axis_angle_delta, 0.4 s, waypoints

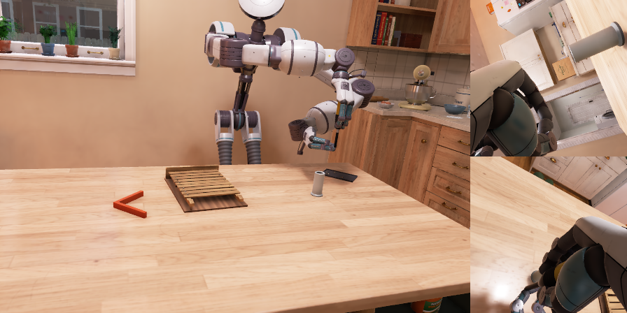R 777 136 275, -15 -2 -99, 94 -33 -13, 19, tips 22 39 152, 34 77 154, 9 80 154. L 783 136 169, 77 64 -7, -64 75 -18, 0, tips 24 -49 133, 28 -65 136, 9 -56 79. Base. Camera 2050 -702 539, -91 30 -29, 29 96 8

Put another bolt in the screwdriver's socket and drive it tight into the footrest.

right position: -0.1 0.0 -0.3; rotation: 0.08 0.04 1.00 4.1; gripper: 0.4; thumb: 0.0 2.3 -0.8; index: -0.1 -0.9 -0.3; middle: -0.1 -1.4 -0.6
left position: 0.0 0.0 0.0; rotation: 1.00 -0.07 0.02 0.1; thumb: 0.0 -0.3 -0.2; index: 0.0 0.3 -0.1; middle: 0.0 0.0 0.1
